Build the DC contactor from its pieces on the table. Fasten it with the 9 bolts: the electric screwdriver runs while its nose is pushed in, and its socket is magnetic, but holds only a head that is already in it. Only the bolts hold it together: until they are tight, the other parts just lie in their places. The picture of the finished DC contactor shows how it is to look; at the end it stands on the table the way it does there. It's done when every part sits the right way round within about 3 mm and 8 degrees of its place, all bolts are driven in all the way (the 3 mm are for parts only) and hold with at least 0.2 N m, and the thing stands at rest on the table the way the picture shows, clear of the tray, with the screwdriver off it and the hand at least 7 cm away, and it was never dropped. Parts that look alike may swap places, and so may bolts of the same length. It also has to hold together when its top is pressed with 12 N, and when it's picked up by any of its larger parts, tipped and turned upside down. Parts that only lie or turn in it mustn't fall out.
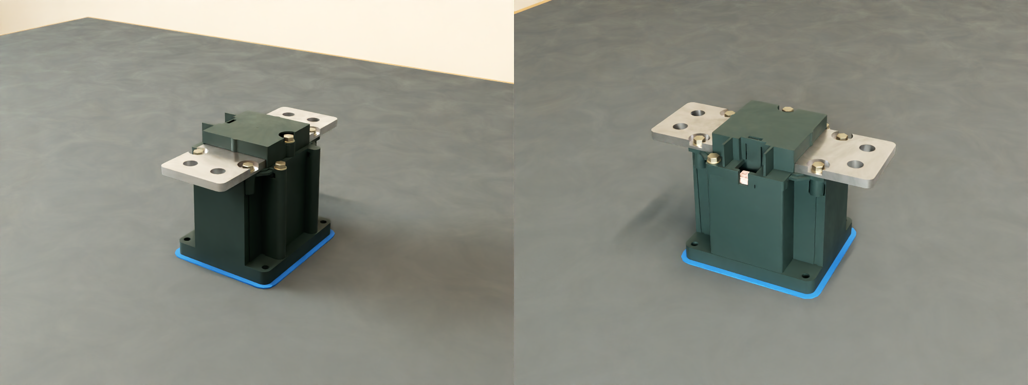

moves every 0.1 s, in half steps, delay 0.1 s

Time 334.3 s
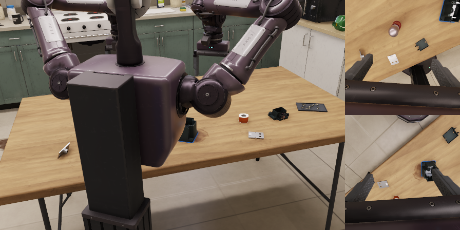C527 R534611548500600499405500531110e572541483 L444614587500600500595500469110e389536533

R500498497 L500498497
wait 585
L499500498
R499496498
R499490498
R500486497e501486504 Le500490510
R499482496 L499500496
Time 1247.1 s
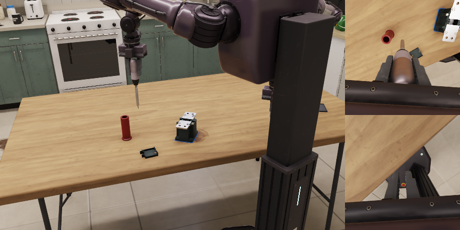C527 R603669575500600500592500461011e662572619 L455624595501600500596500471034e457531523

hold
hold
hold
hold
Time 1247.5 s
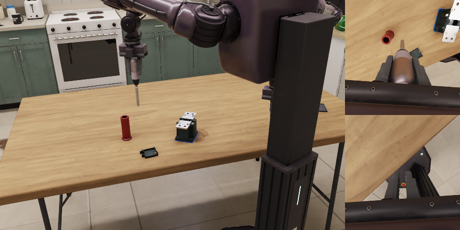C527 R603669575500600500592500461011e662572619 L455624595500600500596500471034e457531523

hold
hold
hold
hold
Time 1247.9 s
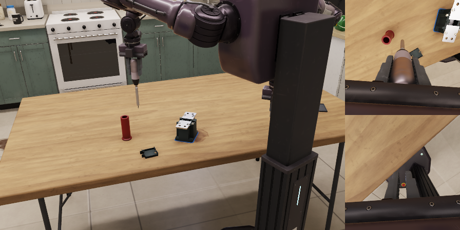C527 R603669575500600500592500461011e662572619 L455624595500600500596500471034e457531523

hold
hold
R502500499
hold
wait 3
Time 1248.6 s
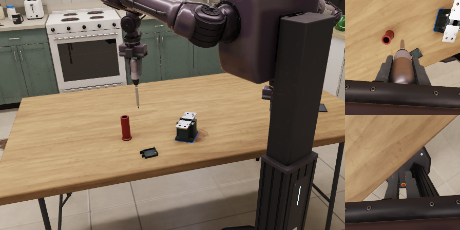C527 R603669575500600500592500461011e662572619 L455624595500600500596500471034e457531523

hold
hold
hold
hold
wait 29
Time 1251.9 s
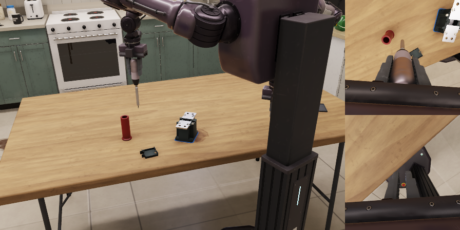C527 R603669575500600500592500461011e662572619 L455624595500600500596500471034e457531523

hold
hold
hold
hold
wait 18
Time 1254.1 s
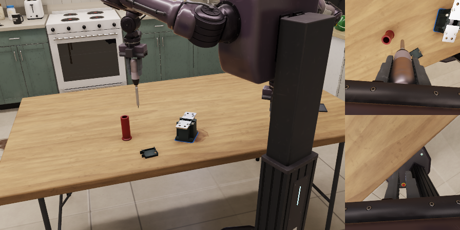C527 R603669575500600500592500461011e662572619 L455624595500600500596500471034e457531523

hold
hold
hold
hold
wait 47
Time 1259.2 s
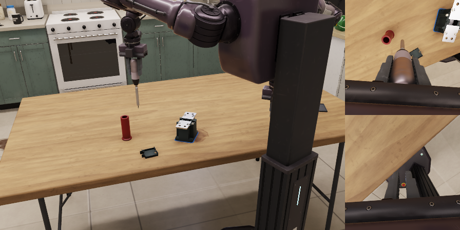C527 R603669575500600500592500461011e662572619 L455624595500600500596500471034e457531523

hold
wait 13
L503498498
L509498499
L520500501
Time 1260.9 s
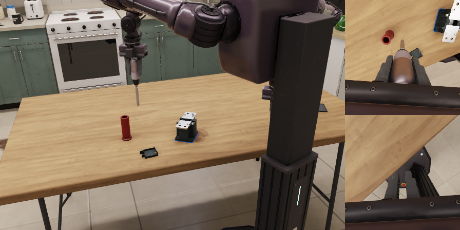C527 R603669575500600500592500461011e662572619 L456624595500600500596500471034e457531523

L538502505
L553504509
L568506511
L578508511
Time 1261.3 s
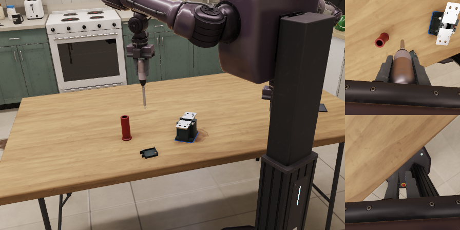C527 R603669575500600500592500461011e662572619 L465625597500600500596500471034e457532525

L580510513
L578510514e519502541
L577510512
L576510511
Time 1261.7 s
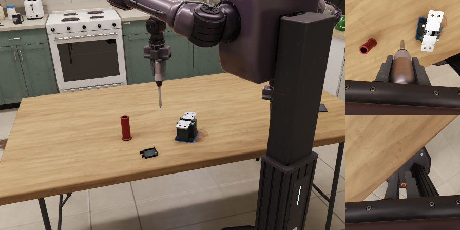C527 R603669575500600500592500461011e662572619 L482628600500600500596500471034e460533532

L577510512500500500500
L580510513
L580510513e534508549
L578510514
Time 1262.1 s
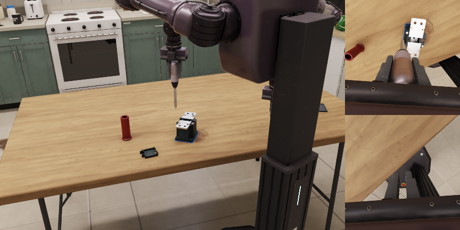C527 R603669575500600500592500461011e662572619 L500631603500600500596500471034e465535541

L571512511500500500500
L565514509
L549514504
L533514502
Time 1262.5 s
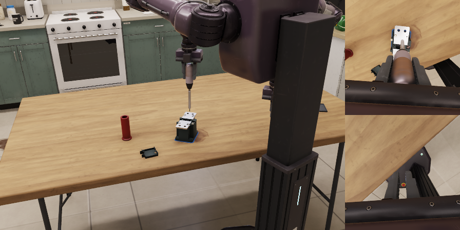C527 R604669575500600500592500461011e662572619 L515635606500600500596500471034e472537551

L517510500
L506506498
L500502497
hold
